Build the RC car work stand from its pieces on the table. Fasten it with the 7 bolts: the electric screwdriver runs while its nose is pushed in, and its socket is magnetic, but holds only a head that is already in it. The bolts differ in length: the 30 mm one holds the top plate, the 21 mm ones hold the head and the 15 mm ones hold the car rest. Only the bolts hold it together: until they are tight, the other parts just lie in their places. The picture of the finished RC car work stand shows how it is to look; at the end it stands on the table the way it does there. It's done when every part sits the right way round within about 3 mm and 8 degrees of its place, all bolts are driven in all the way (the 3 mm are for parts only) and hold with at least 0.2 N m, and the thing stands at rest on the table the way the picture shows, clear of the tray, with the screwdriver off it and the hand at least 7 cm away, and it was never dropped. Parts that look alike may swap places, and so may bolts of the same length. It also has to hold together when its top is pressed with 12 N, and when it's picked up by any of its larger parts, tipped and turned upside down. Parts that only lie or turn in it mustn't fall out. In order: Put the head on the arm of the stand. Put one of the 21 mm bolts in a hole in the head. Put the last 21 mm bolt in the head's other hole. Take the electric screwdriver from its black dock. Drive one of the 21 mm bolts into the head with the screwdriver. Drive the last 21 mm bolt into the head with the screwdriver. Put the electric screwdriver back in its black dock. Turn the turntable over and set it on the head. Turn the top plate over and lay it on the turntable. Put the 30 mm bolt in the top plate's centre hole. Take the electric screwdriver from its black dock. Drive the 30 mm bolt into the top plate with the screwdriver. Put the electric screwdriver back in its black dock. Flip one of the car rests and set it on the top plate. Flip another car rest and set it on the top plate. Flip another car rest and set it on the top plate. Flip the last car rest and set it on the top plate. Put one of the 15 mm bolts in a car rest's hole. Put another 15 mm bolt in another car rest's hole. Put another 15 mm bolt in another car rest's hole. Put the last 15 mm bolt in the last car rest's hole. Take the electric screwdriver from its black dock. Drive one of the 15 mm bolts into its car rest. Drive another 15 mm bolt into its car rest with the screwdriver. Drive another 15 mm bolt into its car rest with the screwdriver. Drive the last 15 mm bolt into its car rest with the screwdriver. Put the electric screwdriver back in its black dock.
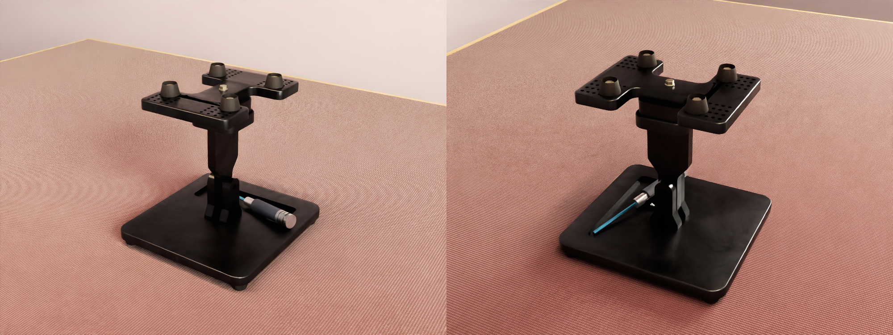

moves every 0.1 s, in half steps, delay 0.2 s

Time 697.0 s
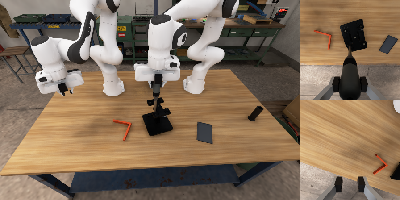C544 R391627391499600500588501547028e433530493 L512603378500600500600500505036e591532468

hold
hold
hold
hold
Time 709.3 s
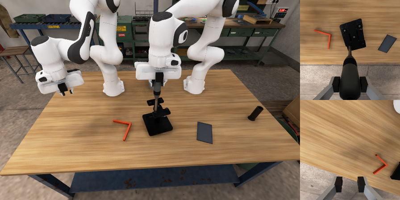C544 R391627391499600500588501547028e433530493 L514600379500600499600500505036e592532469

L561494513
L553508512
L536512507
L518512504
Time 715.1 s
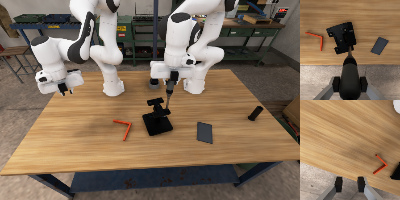C544 R391627391499600500588501547028e433530493 L530603384500600499600500505036e597529482

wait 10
L501502502
L499500504
hold
hold
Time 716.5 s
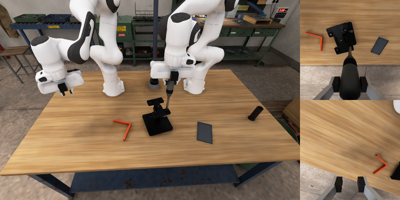C544 R391627391499600500588501547028e433530493 L530603384500600499600500505036e597529482

L500500500
hold
hold
hold
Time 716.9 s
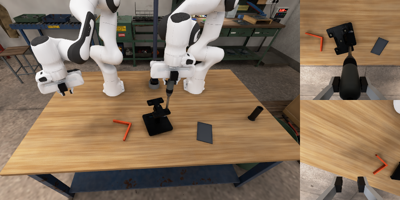C544 R391627391499600500588501547028e433530493 L530603384500600500600500505036e597529482

hold
hold
hold
hold
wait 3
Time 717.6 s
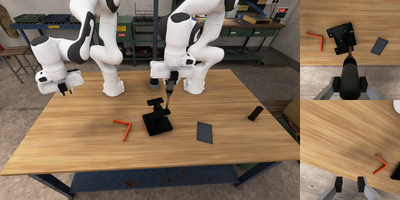C544 R391627391499600500588501547028e433530493 L530603384500600500600500505036e597529482

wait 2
L500498500
L500494500500504500500
L499488498500512500500
L497482492500534500500
L496480489498548501500
L496482489500546500500
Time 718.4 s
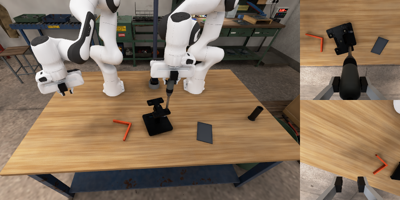C544 R391627391499600500588501547028e433530493 L530602384500600500600500501036e597529482

L495488491500534500500
L496496495500518500500
hold
hold
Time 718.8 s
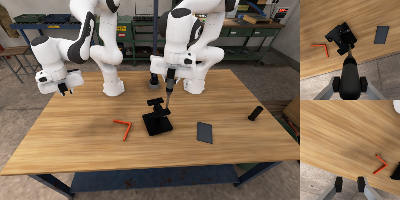C544 R391627391499600500588501547028e433530493 L529599382500600500595500470036e597529480

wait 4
L500496500500502500500
hold
L500498500
hold
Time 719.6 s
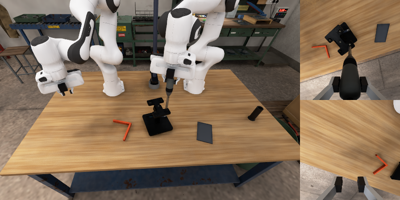C544 R391627391499600500588501547028e433530493 L529599382500600500595500468036e597529480

hold
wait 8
L501500504
L503504508
L502508512
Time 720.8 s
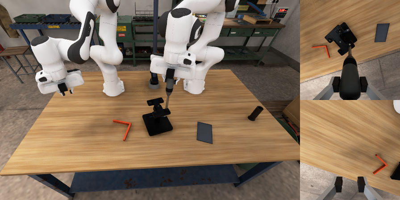C544 R391627391499600500588501547028e433530493 L529599382500600499594500467036e597529480

L503512514
L501512510
L501508504
hold
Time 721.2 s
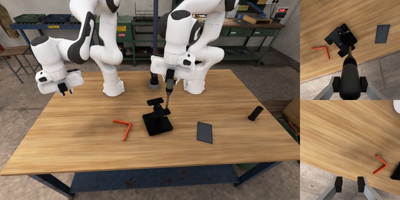C544 R391627391499600500588501547028e433530493 L529601384500600500594500467036e597529482

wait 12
L500500500
L500502500
hold
L500500500
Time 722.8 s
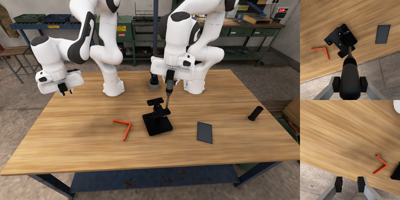C544 R391627391499600500588501547028e433530493 L530602384500600499594500467036e597529482

L500500500
hold
L500502500
hold
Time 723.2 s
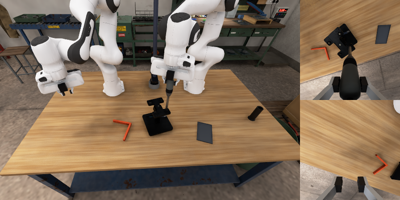C544 R391627391499600500588501547028e433530493 L530603384500600499594500467036e597529482

hold
hold
L501502502
hold
hold
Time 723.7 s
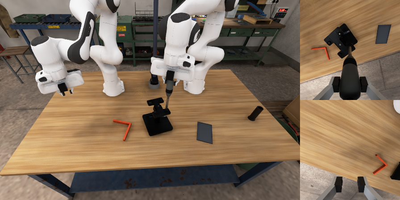C544 R391627391499600500588501547028e433530493 L530603384500600499594500467036e597529482

hold
hold
L499500498
hold
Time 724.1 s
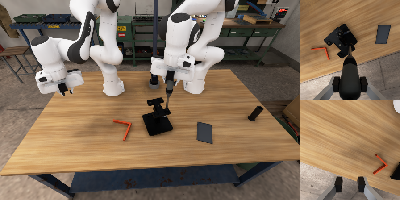C544 R391627391499600500588501547028e433530493 L530603385500600499594500467036e597529482

hold
hold
hold
hold
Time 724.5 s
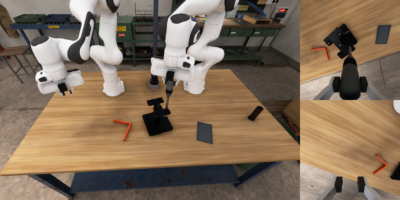C544 R391627391499600500588501547028e433530493 L530604384500600500594500467036e597529482

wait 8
L501498497
hold
hold
hold
hold
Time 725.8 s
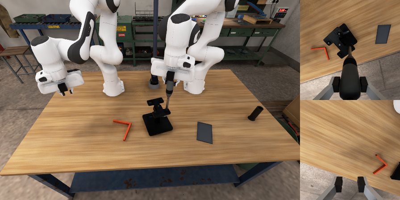C544 R391627391499600500588501547028e433530493 L530604384500600500594500467036e597529482

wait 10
L500500500
L500504500
L500504500
L500506500
hold
hold
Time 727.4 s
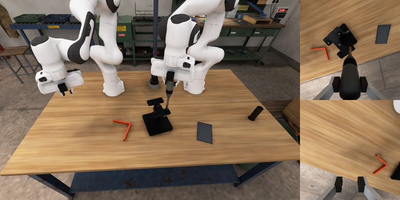C544 R391627391499600500588501547028e433530493 L530604384500600499594500467036e597529482

hold
L501506502
hold
L500508500
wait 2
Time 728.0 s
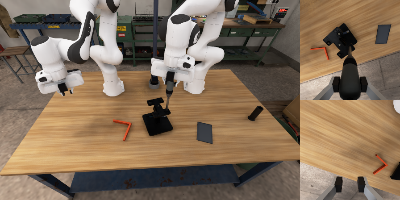C544 R391627391499600500588501547028e433530493 L530604384500600499594500467036e597529482

hold
hold
L501508502
hold
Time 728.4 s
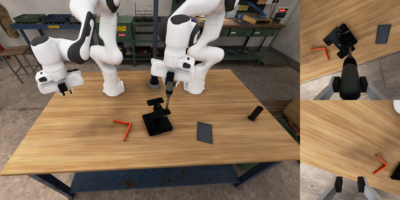C544 R391627391499600500588501547028e433530493 L530604384500600499594500467036e597529481

hold
hold
hold
hold
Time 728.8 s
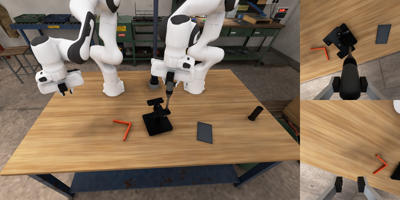C544 R391627391499600500588501547028e433530493 L530605384500600499594500467036e597529482

hold
hold
L500508500
hold
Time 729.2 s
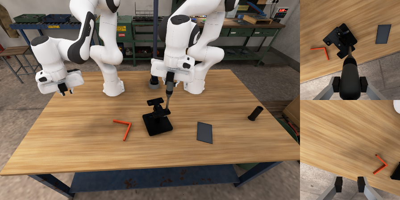C544 R391627391499600500588501547028e433530493 L530605384500600499594500467036e597529482

L500508500
L500508500
L500510500
hold
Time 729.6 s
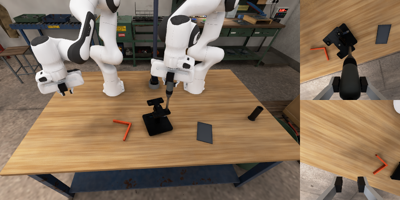C544 R391627391499600500588501547028e433530493 L530605384500600499594500467036e597529481

hold
hold
hold
hold
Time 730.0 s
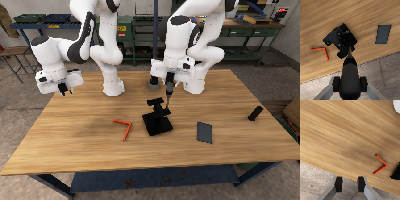C544 R391627391499600500588501547028e433530493 L530605384500600500594500467036e597529481

hold
L501508502
L501510502
hold
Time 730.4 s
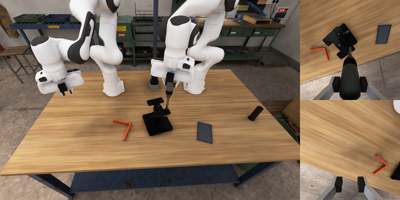C544 R391627391499600500588501547028e433530493 L530605384500600500594500467036e597529481

L500510500
hold
L500510500
hold
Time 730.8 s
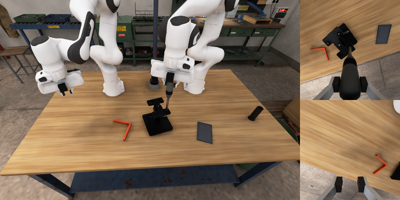C544 R391627391499600500588501547028e433530493 L530606384500600499594500467036e597529481

L501510502
L501510502
hold
L500510500
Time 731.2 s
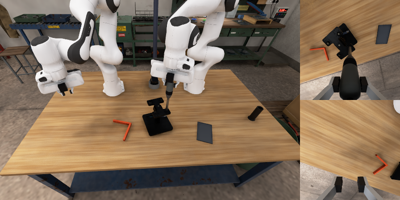C544 R391627391499600500588501547028e433530493 L530606384500600500594500467036e597529481

hold
hold
L501510502
hold
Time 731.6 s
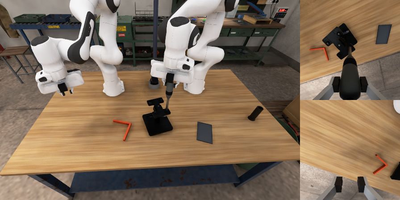C544 R391627391499600500588501547028e433530493 L530606384500600499594500467036e597529481

hold
hold
hold
L500510500
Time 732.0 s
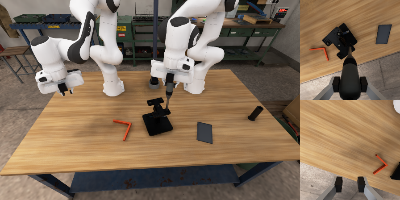C544 R391627391499600500588501547028e433530493 L530606384500600499595500467036e597529481

hold
hold
L501512502
hold
hold
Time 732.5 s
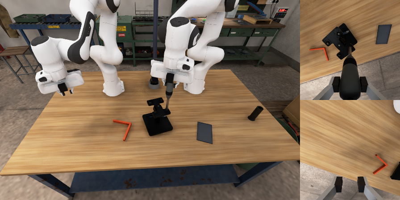C544 R391627391499600500588501547028e433530493 L530606384500600499595500467036e597529481

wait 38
L500510500
L500504500
L502496499
L503486501
L503476501
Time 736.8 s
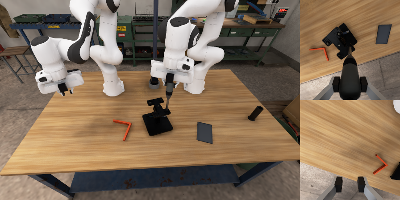C544 R391627391499600500588501547028e433530493 L530606384500600499594500467036e597529481

L511466503
L527466504500498500500
L551474506500496500500
L570482508500494500500
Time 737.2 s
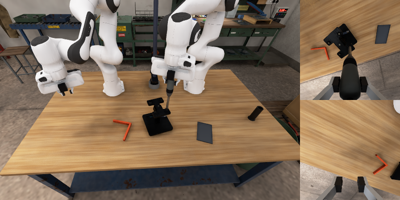C544 R391627391499600500588501547028e433530493 L531602384500600499594500467036e598529483

L588490511500494500500
L597496512501492497500
L603500512501492497500
L603502512500492500500
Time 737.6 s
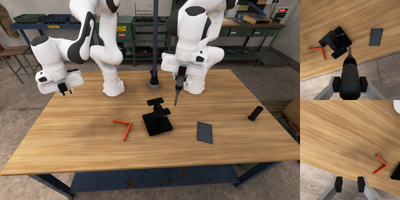C544 R390627391499600500588501547028e433530493 L544598386499600499595500470036e601529492

L603502512500494500500
L603502512500494500500
L603504512501492497500
L603504512499492498500
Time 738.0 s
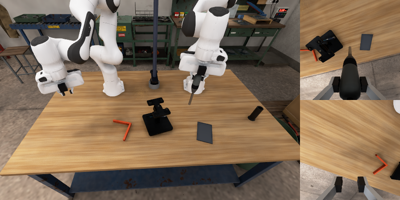C544 R391627391499600500588501547028e433530493 L566599388499600499597500475036e605530502

L601506512499492498500
L601506510500492500500
L601508510502492499500
L601506512502494499500
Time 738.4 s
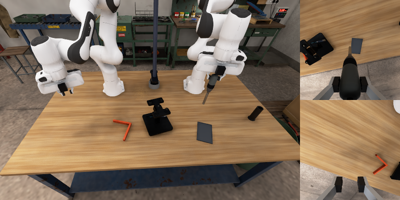C544 R391627391499600500588501547028e433530493 L588600391500600499598500480036e607532509

L601506512499494498500
L601506512499492498500
L603506512499492498500
L603506512500492500500
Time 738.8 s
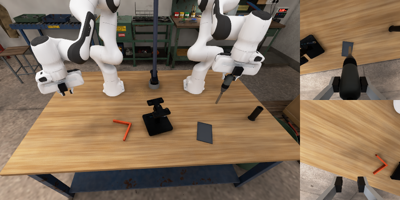C544 R391627391499600500588501547028e433530493 L606602393499600500599501484036e608533513

L603508512500492500500
L602508514499492498500e508498493
L601510512499492498500
L602510510499492498500
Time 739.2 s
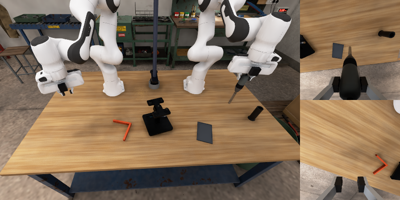C544 R391627391499600500588501547028e433530493 L631604396499600499600501490036e608533513

L602512510502492499500
L601512510500492500500
L601514510499494498500
L602514510499494498500
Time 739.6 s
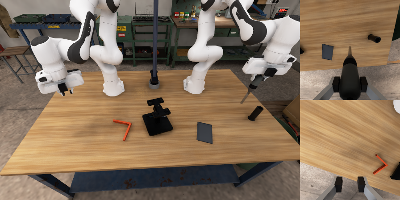C544 R391627391499600500588501547028e433530493 L652606399500600499600500496036e610532510

L601520510501492497500
L600524509499492498500
L589524508499494498500
L576524506500494500500
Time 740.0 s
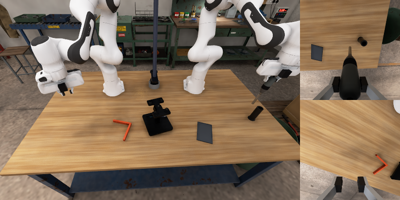C544 R391627391499600500588501547028e433530493 L673610401500600499600500501036e613530502

L554520505
L535516503499496498500
L515508501
hold
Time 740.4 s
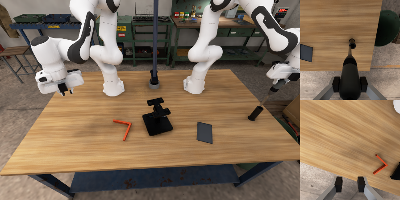C544 R391627391499600500588501547028e433530493 L689615403499600500600501504036e616529492

L499498498
hold
hold
hold
hold
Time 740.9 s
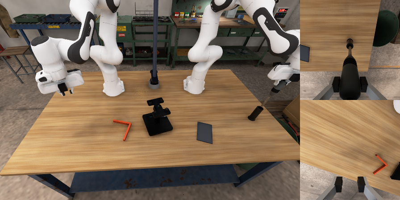C544 R391627391499600500588501547028e433530493 L691617403500600499600500506036e616529491

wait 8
L500502500
L500510500
L503522501
L503534501
L502548499
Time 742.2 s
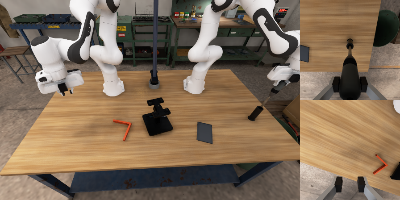C544 R391627391499600500588501547028e433530493 L691618403500600499600500505036e617529491

L500556500
L498562501
L500562500
L498562501
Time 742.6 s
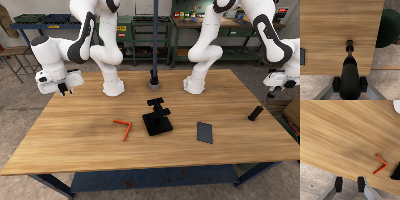C544 R391627391499600500588501547028e433530493 L691629403500600499600500506036e618529486

L499558503
L499548503
L500536500
L499524498
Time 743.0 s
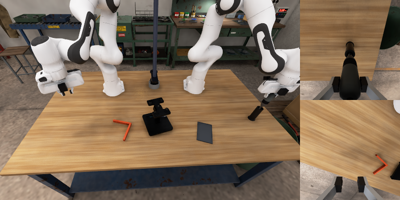C544 R391627391499600500588501547028e433530493 L691642404500600499600500506036e620530478

L500518500
L502510499
L502508499500500500520
hold
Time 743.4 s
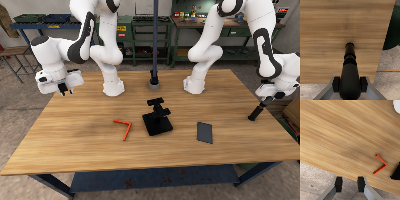C544 R391627391499600500588501547028e433530493 L691647403500600499600500505036e621531473

hold
hold
hold
hold
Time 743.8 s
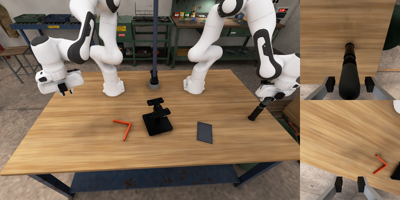C544 R391627391499600500588501547028e433530493 L691648403500600499600500506056e621531472

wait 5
L500494500
L500486500
L500472500
L500460500
L500446500
